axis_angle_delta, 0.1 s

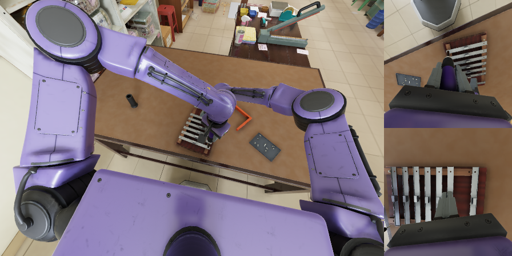R 554 30 71, 1 35 -94, 100 -1 0, 1. L 365 -27 201, 2 -1 -100, 58 81 0, 31. Base. Camera 114 12 703, 47 9 -88, 19 -98 0

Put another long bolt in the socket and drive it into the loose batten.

right position: 0.0 0.0 0.0; gripper: 0.6
left position: -0.3 0.2 -0.5; gripper: 2.1
base: 0.0 0.0 0.0
